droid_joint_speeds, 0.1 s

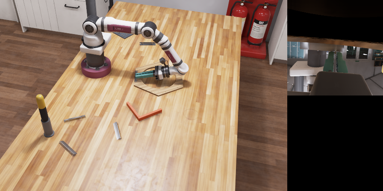R joints -1 82 63 -70 146 -64, 258 -38 38, -95 -21 -23, 21 -98 2, 6. Camera 603 -1361 1107, -17 73 -66, 97 25 2

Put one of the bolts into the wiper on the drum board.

[0.01, 0.01, 0.01, 0.02, -0.04, 0.03, 1.00]
